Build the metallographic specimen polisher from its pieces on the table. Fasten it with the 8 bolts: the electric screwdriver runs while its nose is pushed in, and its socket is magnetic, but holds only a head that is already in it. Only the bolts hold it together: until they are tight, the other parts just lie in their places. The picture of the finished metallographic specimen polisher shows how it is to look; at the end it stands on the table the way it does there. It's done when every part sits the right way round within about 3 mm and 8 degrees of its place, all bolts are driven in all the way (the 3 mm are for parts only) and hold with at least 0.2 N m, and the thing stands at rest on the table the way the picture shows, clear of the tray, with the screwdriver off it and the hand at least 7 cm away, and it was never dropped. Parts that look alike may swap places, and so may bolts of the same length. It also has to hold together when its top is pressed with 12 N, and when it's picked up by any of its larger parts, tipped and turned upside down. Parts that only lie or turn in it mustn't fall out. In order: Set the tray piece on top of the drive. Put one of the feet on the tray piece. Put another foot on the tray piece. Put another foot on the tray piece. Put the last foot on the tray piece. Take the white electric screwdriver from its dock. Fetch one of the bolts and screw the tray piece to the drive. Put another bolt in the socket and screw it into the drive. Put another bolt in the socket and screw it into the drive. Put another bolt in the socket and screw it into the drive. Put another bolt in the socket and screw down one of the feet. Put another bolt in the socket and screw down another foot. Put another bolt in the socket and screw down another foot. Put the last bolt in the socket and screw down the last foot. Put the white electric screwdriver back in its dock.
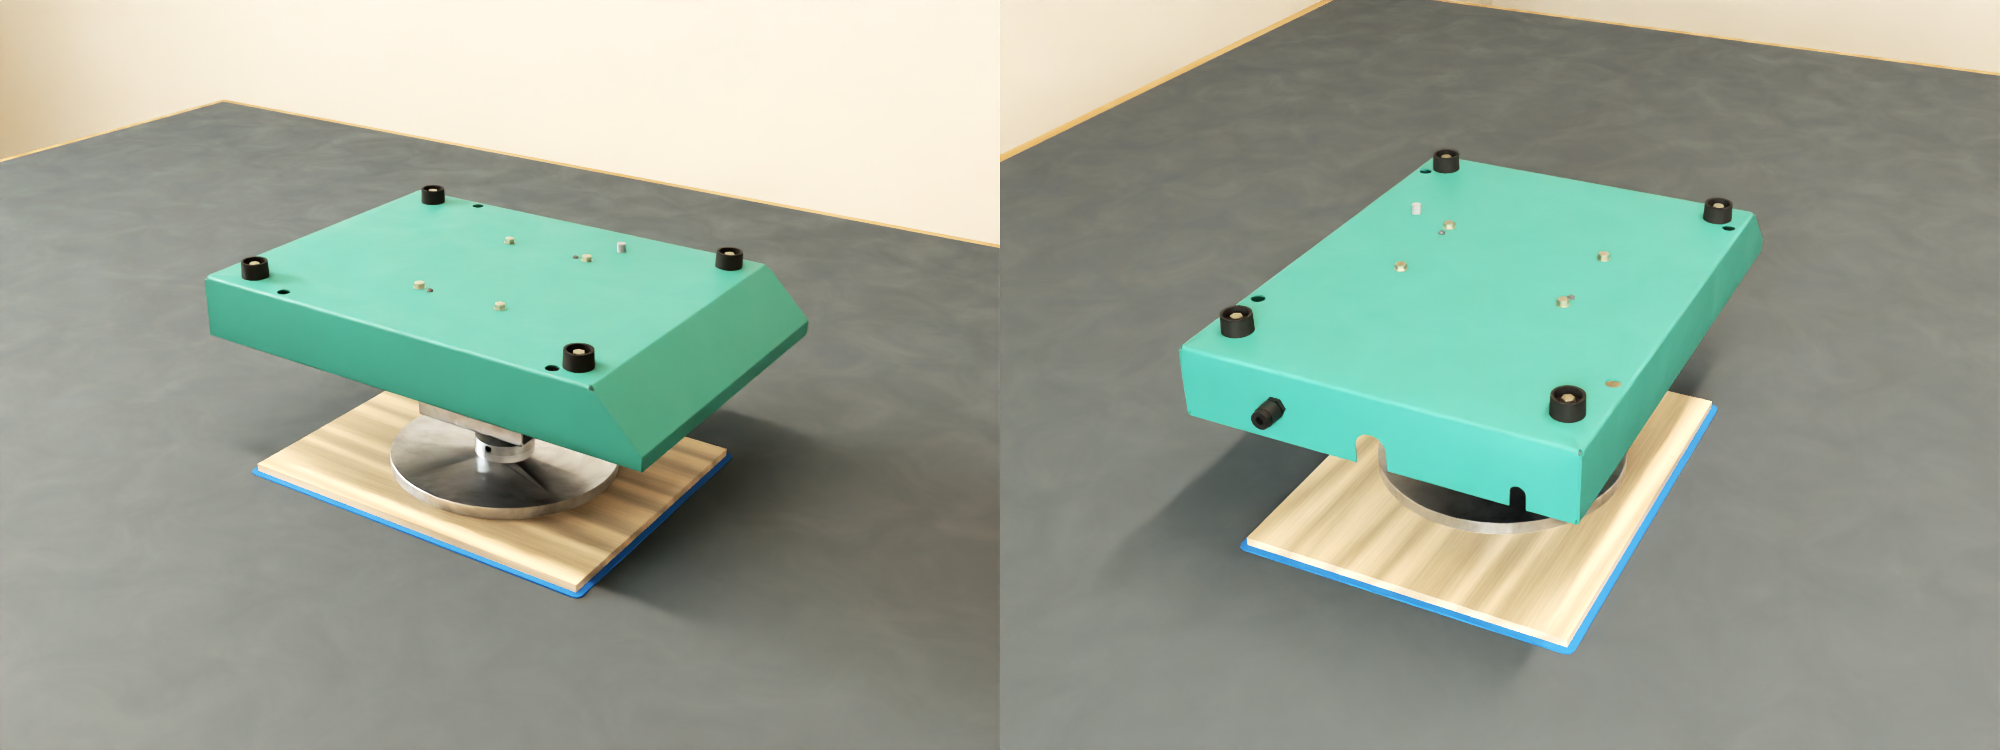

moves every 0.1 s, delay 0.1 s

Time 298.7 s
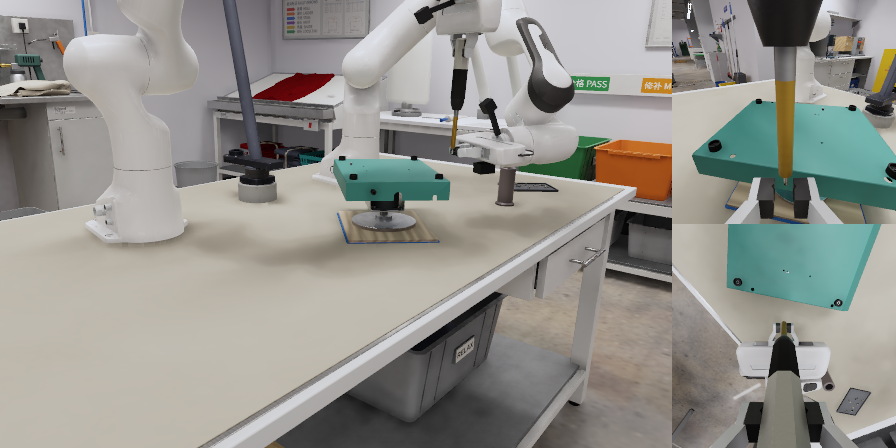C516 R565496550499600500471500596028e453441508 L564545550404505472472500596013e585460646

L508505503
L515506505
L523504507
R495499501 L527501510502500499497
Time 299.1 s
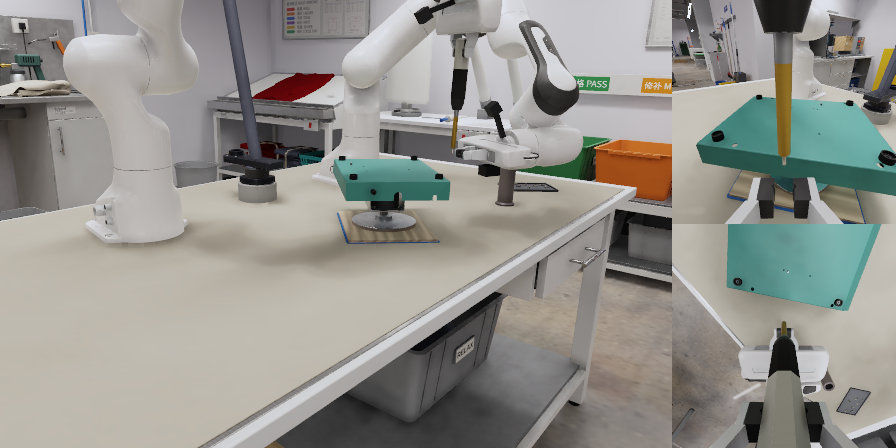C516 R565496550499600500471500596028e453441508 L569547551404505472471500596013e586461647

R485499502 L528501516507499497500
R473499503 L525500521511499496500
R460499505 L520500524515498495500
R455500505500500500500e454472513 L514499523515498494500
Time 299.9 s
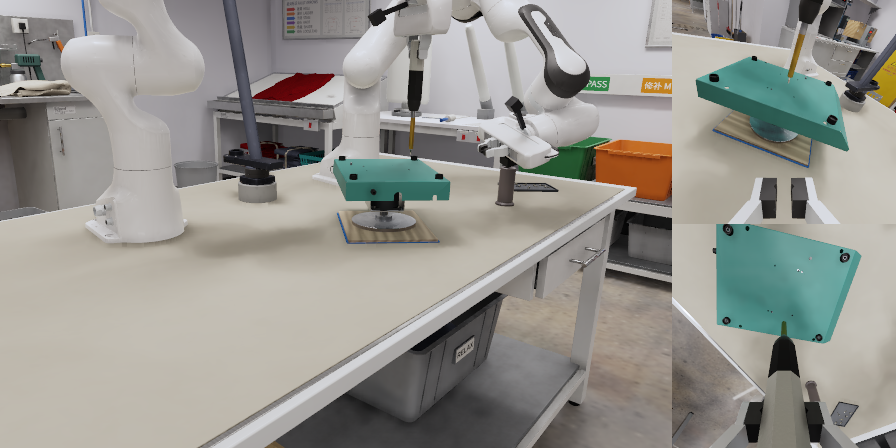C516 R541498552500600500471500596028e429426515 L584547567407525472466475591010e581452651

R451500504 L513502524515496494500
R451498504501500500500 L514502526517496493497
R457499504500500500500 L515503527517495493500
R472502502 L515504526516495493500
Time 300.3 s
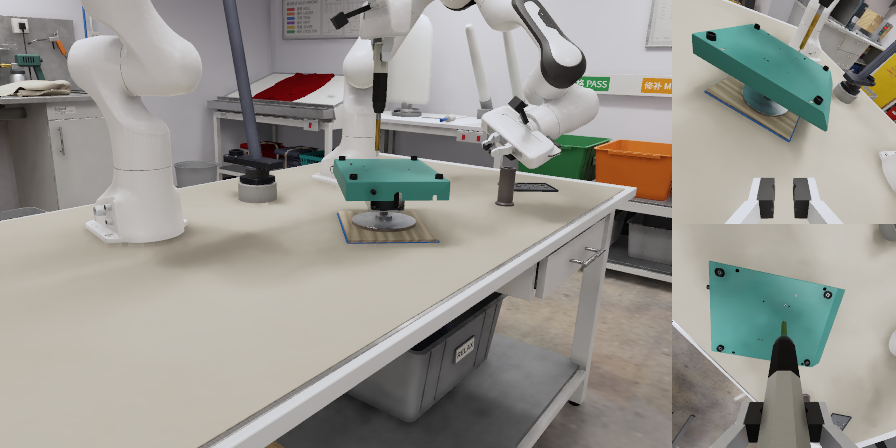C516 R522499554501600500472501596028e418428499 L589547577411538474458459581013e575446653

R487505501 L515504526516494493500
R496506500501500501500 L514505525516494493500
R499504500 L514505525516493492500
R499501500 L514506526515492492500
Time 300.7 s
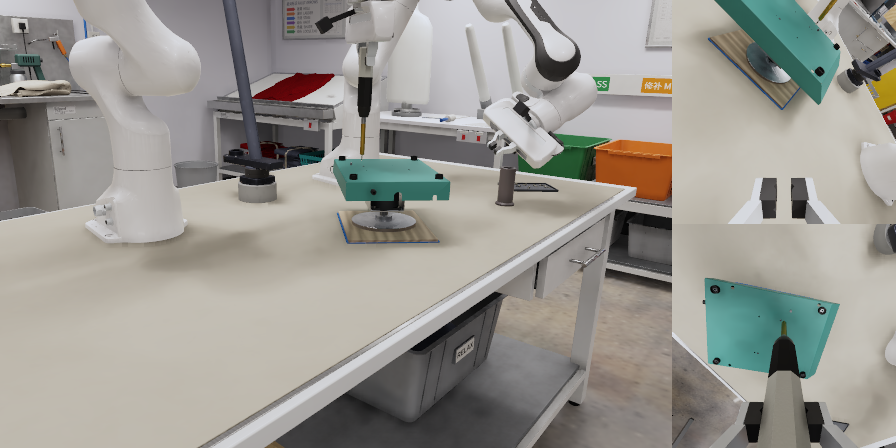C516 R516501554500600500472501596028e414429494 L595549586417551476448447567010e570441654

L514505526515492492503
L515506526515492492500
R500499500 L515506526514492492500
L515506527514491492497
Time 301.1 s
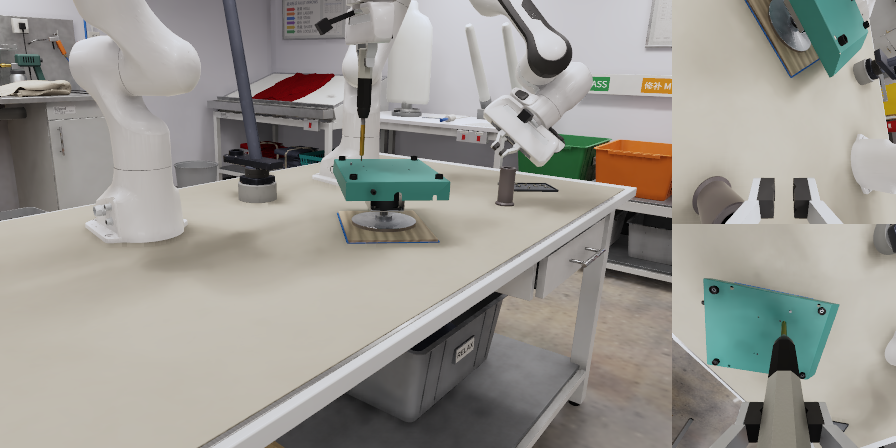C516 R516502554500600500472500596028e414429493 L602552599428566480433440544013e564436655

L513506527513490492500
L514506526513490491500
L515508527513489491500
L516508527513489491500
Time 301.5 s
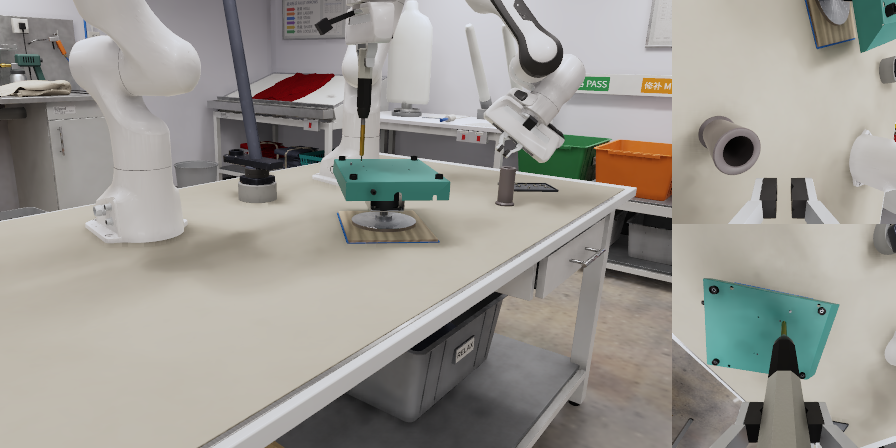C516 R516502554500600500472500596028e414429493 L608555610439577483421442522010e560433656

L516509527512489491500
L516509526511488491500
L516510526511488491500
L516509527510488491500
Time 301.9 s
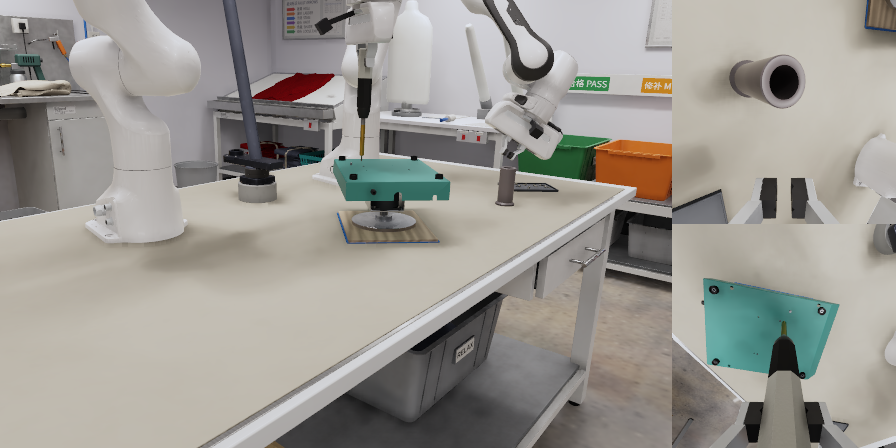C516 R516502554500600500472500596028e414429493 L614558622451586488413451497010e557432657

L516509526510487490500e498498507
L515509527510487490500
L515509526509487490500
L514510524507488491500
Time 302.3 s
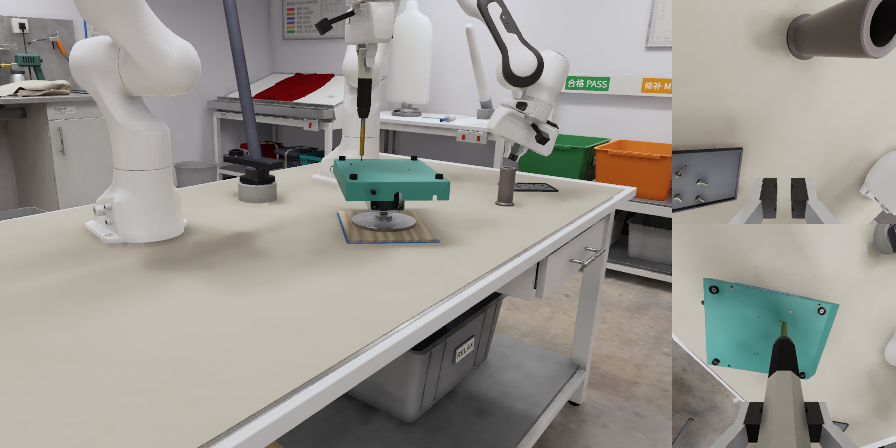C516 R516502554500600500472500596028e414429493 L621562633465593493410465474010e557431660

L512510522506489492500e500501489
L511511521506489492500e499502477
L514511521507488490500e499504470
L515512524507487489500e501507470
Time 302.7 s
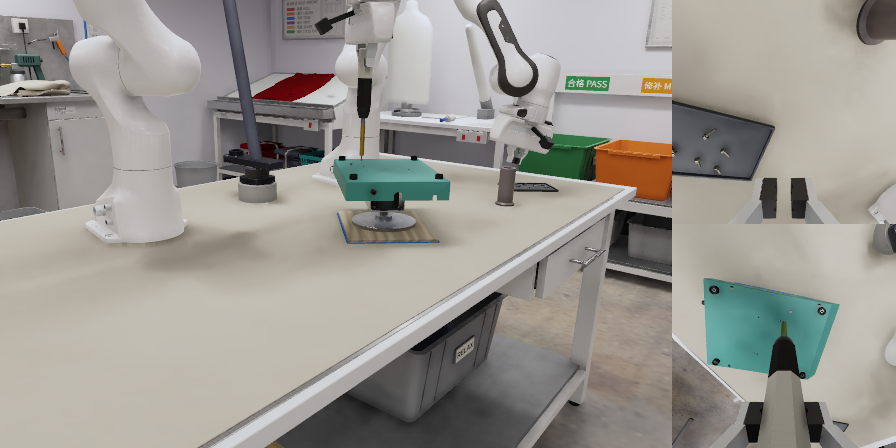C516 R516502554500600500472500596028e414429493 L626566643478597496413478455010e556431656

L515512526507486489500e503509472
L514513525506487490500e507511476
L511517521505490492500e510513479
L507518514504493494500
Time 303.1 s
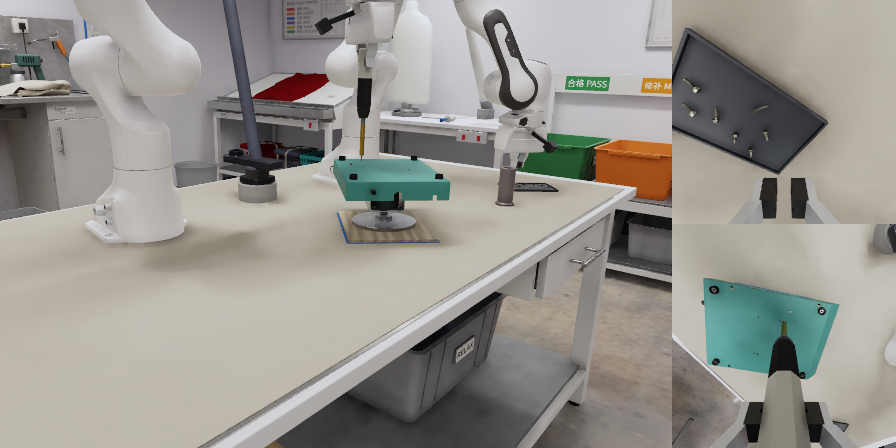C516 R516502554500600500472500596028e414429493 L632571652491600501421493440010e558435645

L503517507e510513484
L501514501
L500510499e505508489
L500505500
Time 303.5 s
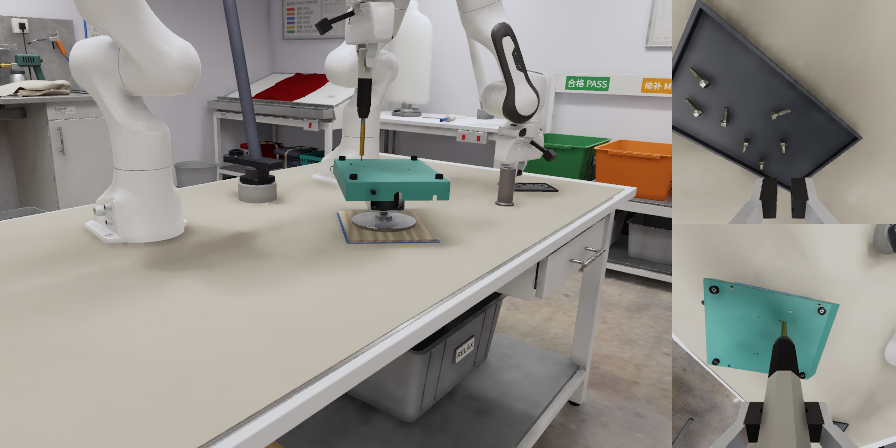C516 R516502554500600500472500596028e414429493 L634578656496600504425499434010e562440639

L500503499e500504493
hold
hold
hold
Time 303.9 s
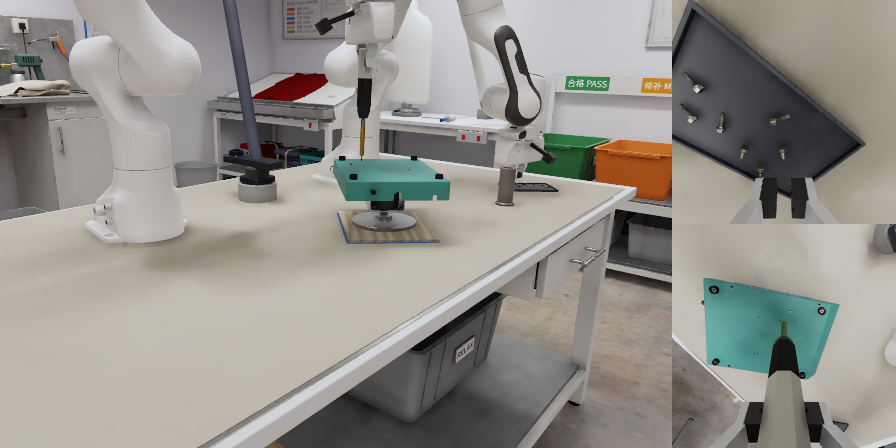C516 R516502554500600500472500596028e414429493 L634579655496600504424499435010e563441636

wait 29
R501501500 L500505500500498499500e502504495
R502503500 L500510500500496499500
R502504500 L499513500500497500500e506510490
R502504500 L500511500
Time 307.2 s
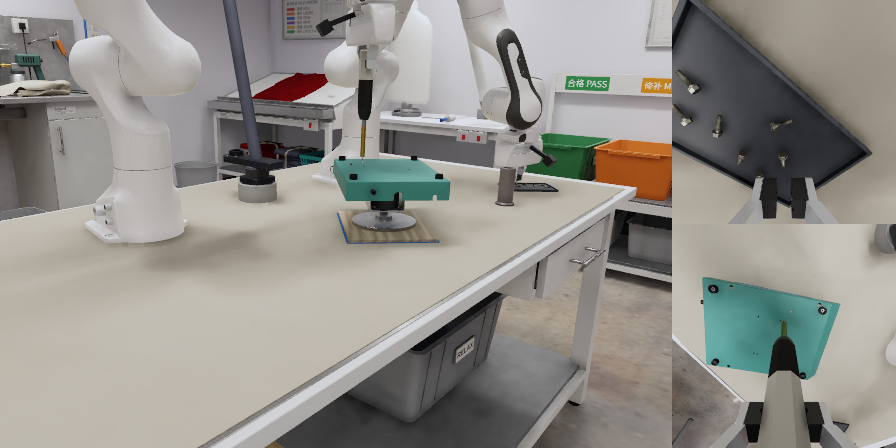C516 R516503554500600500472500596028e414429494 L634582656497600504427500432010e564443635

R502503500 L500508499500500500500
R501502500 L501504501
R500501500 L500502500
R500502500
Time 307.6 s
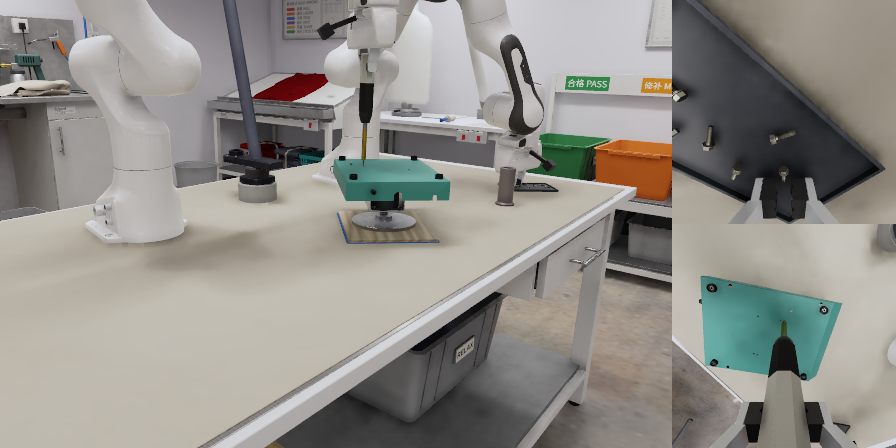C516 R517504554500600500472500596028e415429494 L634585656496600504427500432010e566446633

R500502499 L500501500
hold
R501501499
R501502501
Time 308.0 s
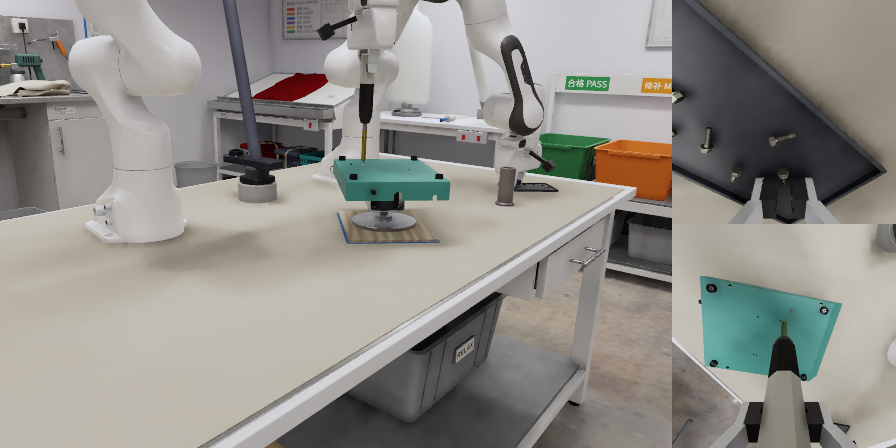C516 R517504554500600500472500596028e415429494 L634585656496600504427500432010e567446633

hold
R499502501
hold
R498502500
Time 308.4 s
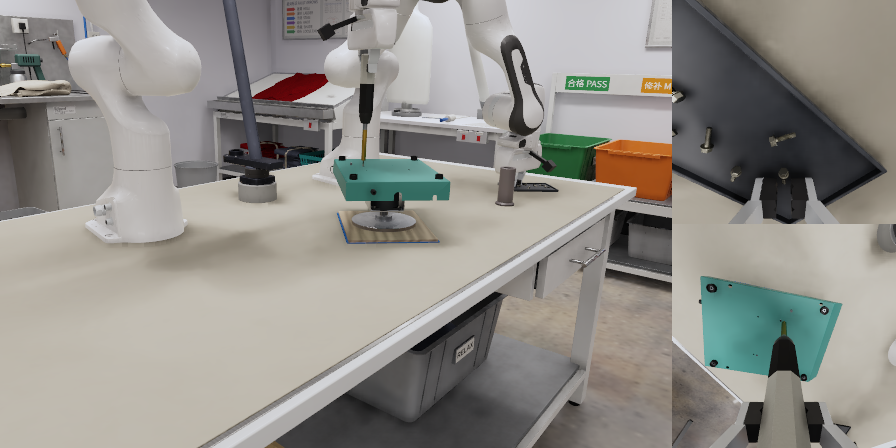C516 R517504554500600500472500596028e415429495 L634585656496600504427500432010e567446633

R499502499
hold
R501502498
hold
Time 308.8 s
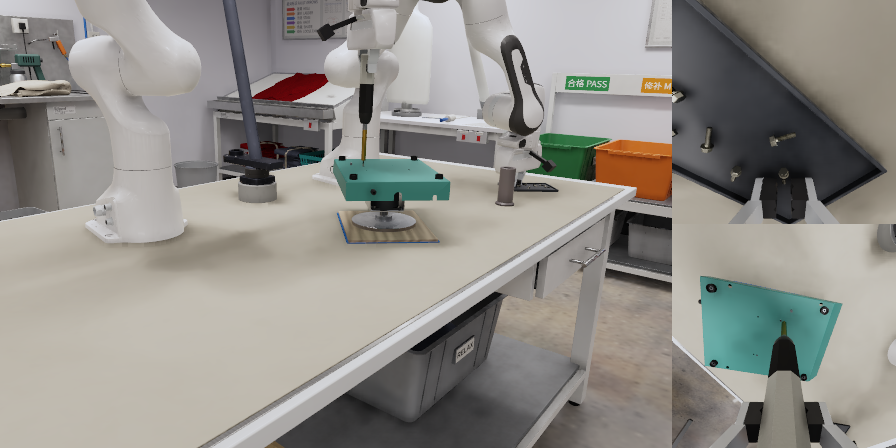C516 R517505554500600500472500596028e415429494 L634585656496600504427500432010e567446633

R501502499
hold
R500503501
hold
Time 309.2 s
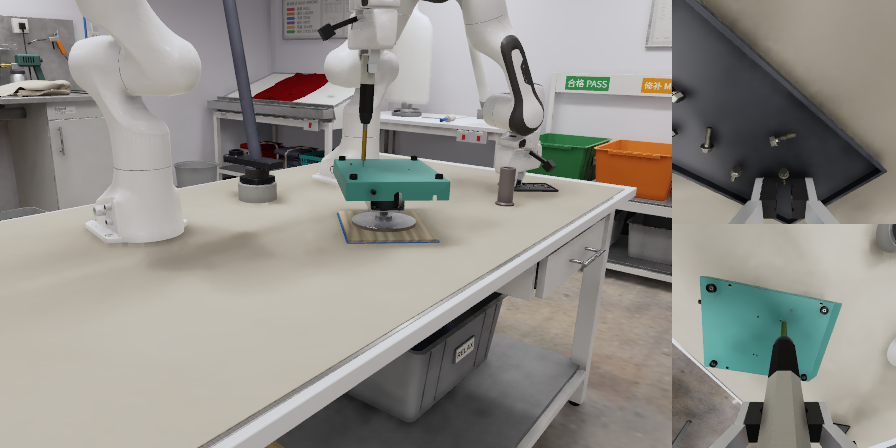C516 R517505554500600500472499596028e415429494 L634585656496600504427500432010e567446633

R499503501
hold
hold
R500500500
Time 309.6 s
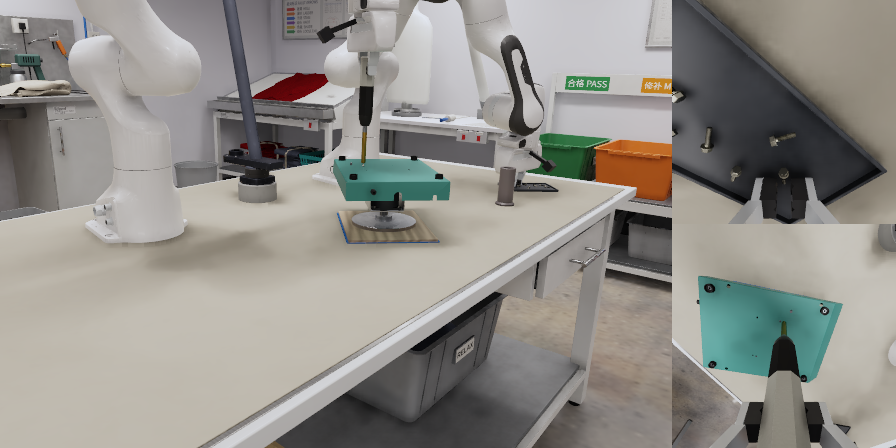C516 R517506554500600500472500596028e415429494 L634585656496600504427500432010e567446633

hold
R500501500
hold
hold
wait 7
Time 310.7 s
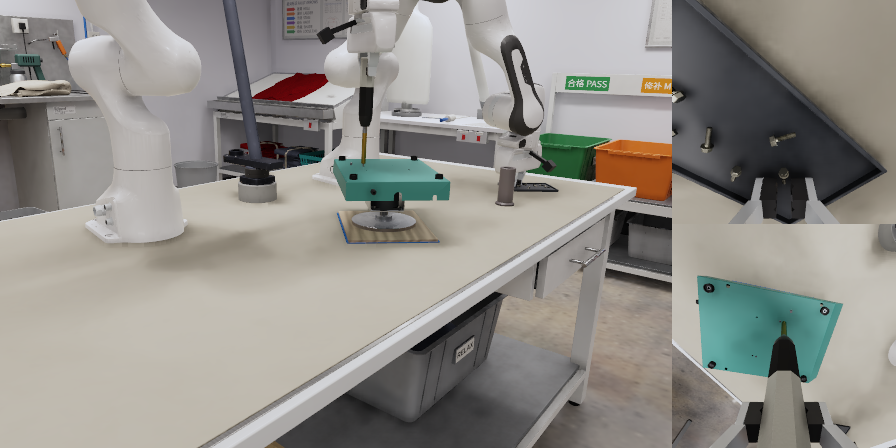C516 R517506554500600500472500596028e415429494 L634585656496600504427500432010e567446633

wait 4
L500500500500500500497
R500501500
R499502500
R499504500 L500500500500500500497
R499505499
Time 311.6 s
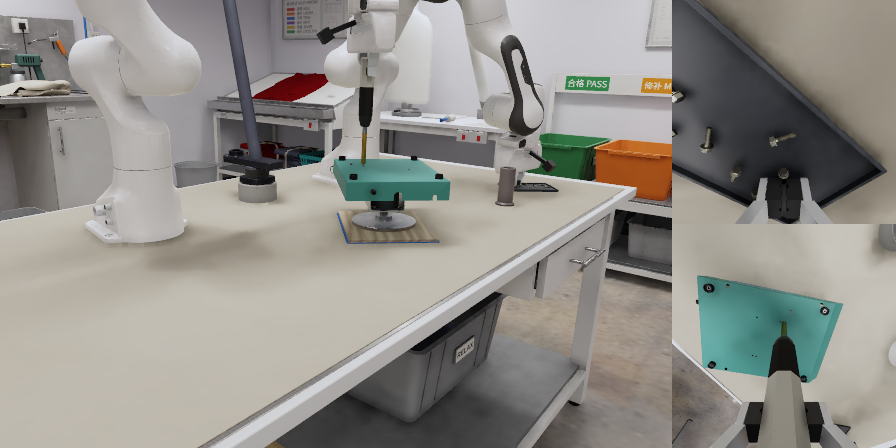C516 R517506554501600500472500596028e415429494 L634585656496600504427500432002e567446633

R500505499
R499505499
R499505500
R499505499 L500500500500500500507
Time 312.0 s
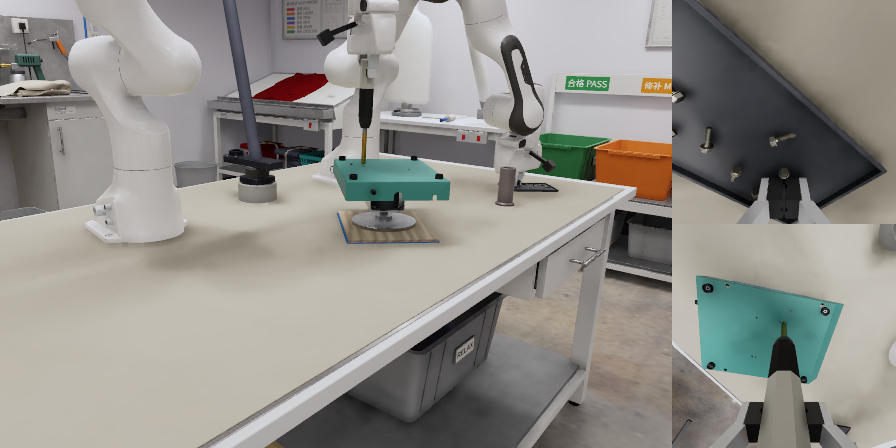C516 R517507554501600500472500596028e415429494 L634585656496600504427500432002e567446633

hold
R499505500
L499493499
L498483498500501501500
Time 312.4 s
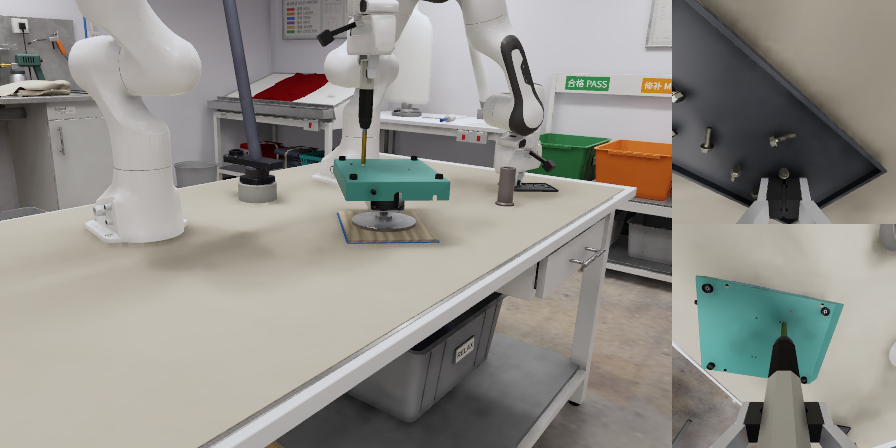C516 R517507554500600500472500596028e415429494 L634585656496600504427500432002e567446633

L495476491498505503507
L489476482496510507500
L485478476495513510500
R499505499 L484480474495514511500
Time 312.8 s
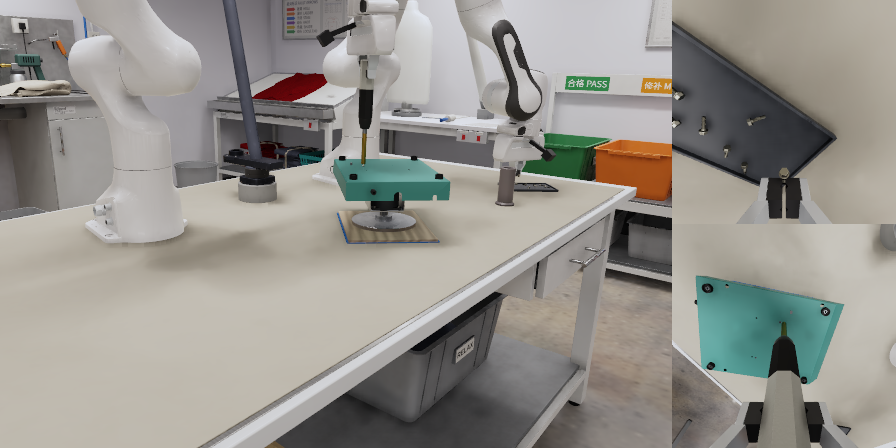C516 R517507554501600500472500596028e416429494 L630576650491600501421493440002e560440635

L484481473495515511500
L484481472494515510500
L483482472493514510500
L483484473492514510500
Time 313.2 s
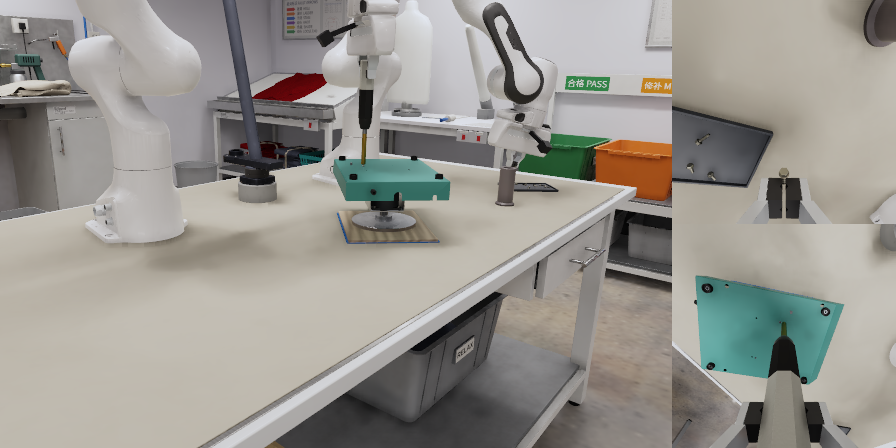C516 R517507554501600500471500596028e416429494 L624568639476597496412477459002e554434640

L483485472492514510500
L484486472491514510500
L484487472491514509500
L484487472490514509500
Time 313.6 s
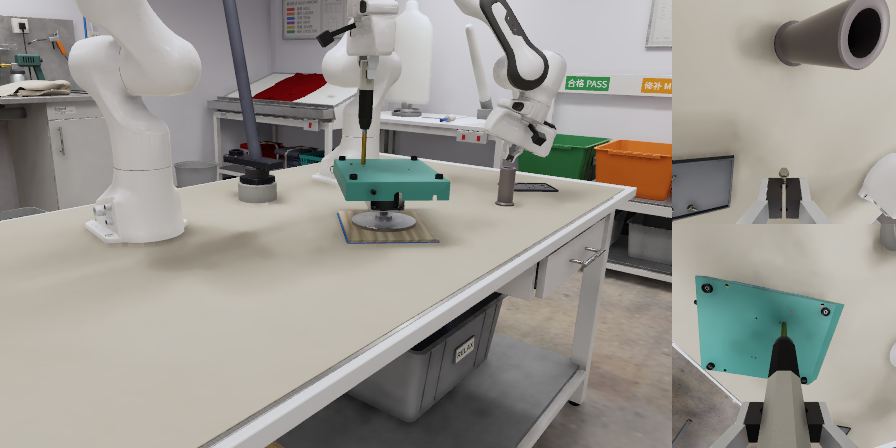C516 R517508554501600500471500596028e415429494 L617561628462592491410461481002e551432643

L484488472490513509500
L484490474489512509500
L485491473489512509500
L485491473488512509500
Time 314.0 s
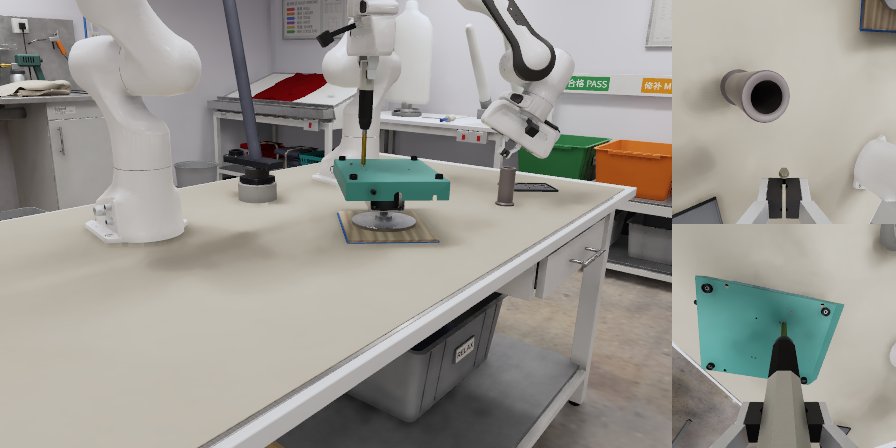C516 R517508554501600500471500596028e415429494 L610557616449585487414449505002e550431643

L484492472488512508500
R499504499 L484492473488511508500
L485493472487511508500
L485493473486511508500
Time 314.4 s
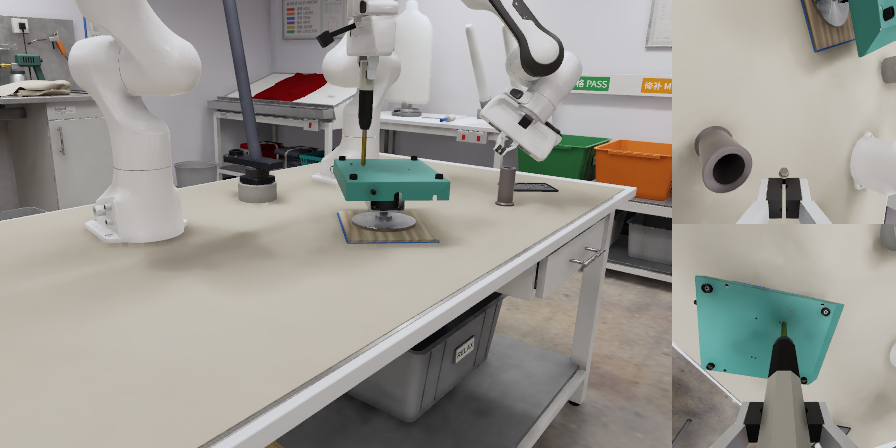C516 R516508554501600500471500596028e415429494 L603553605437576483423443529002e551432640

L485494473486510508500
R500505499 L484495474486510508500
L484497474486509508500
L484498473485509507500
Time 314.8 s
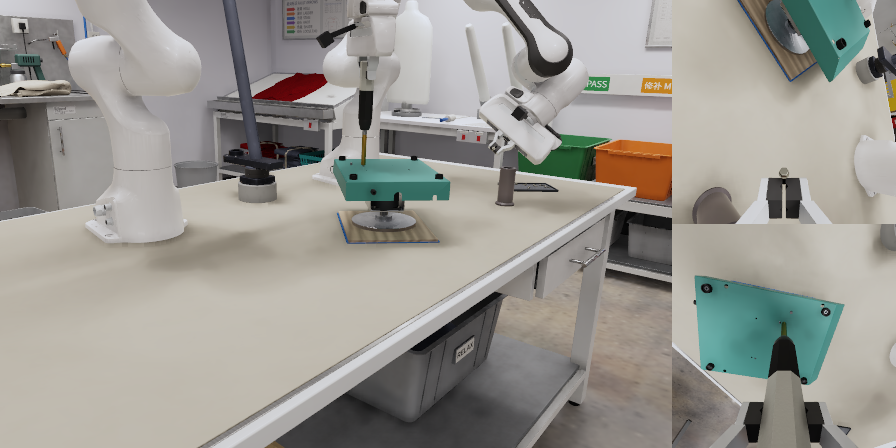C516 R517508554500600501471500596028e415429494 L597550593426565480436444553002e553435637

L484498473485508507500e505509487
L484498473485508507500
R499504499 L483498473485507507500
L483499473484507507500
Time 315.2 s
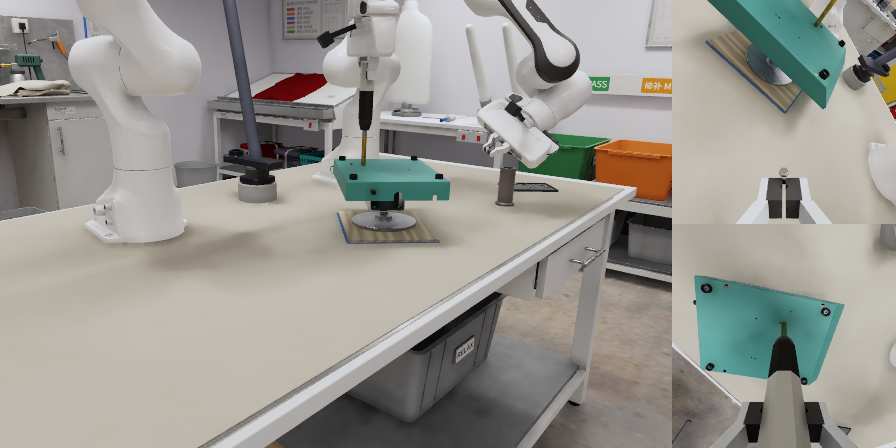C516 R517508554500600501471500596028e416429494 L590549582418552477449452572002e555438632

R499504500 L485501473483506507500
L486502473483506507500
R499504500 L486503473484505507500
L486503474484504506500
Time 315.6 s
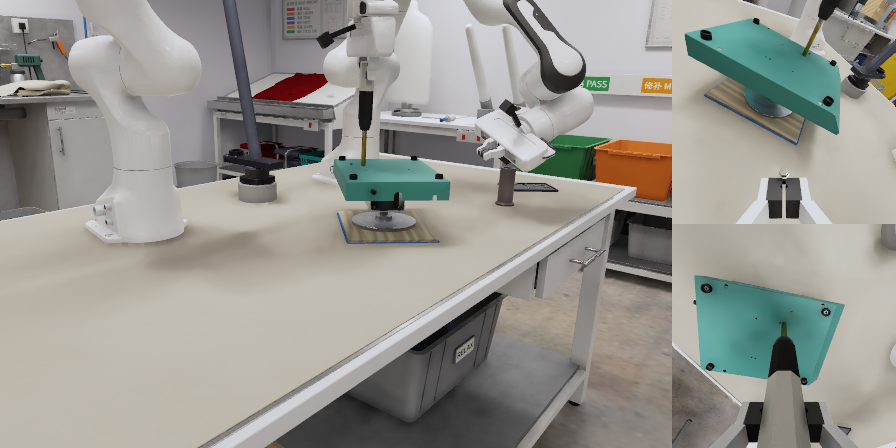C516 R517508554501600500471500596028e416429495 L584550572412540474460465585002e559443628

R499504499 L485505474483504506500
L485507474483503506500
L485508475484503507500
L486506476485502506500
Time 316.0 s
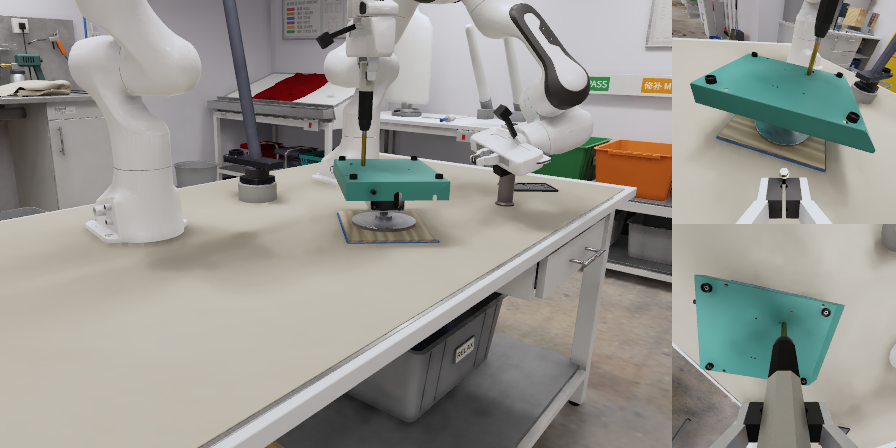C516 R516508554501600500471500596028e416429494 L577552559407523472469487594002e563450623

R500505499 L482503480488502504500
L479500485493501503500
L480499490497500501500
R499505499 L484498495499500500500
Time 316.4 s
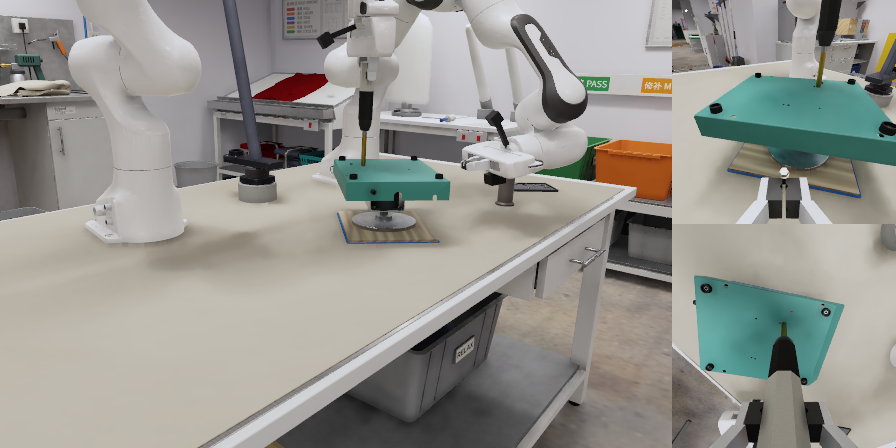C516 R517508554500600500471500596028e416429494 L571553552405514472471499596002e565455620

L489498497
L493499499
L496499499
L498499499
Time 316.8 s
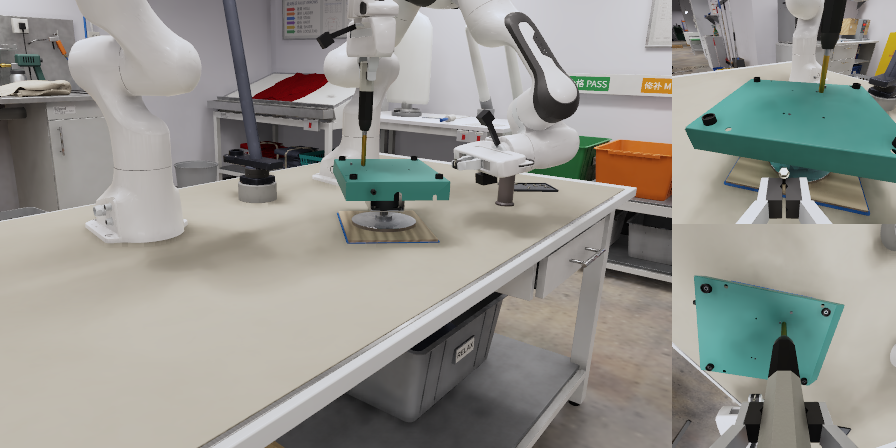C516 R517508554500600500471500596028e416429494 L565552550405514472471500596002e563453619

hold
R499505499
hold
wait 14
R499501499
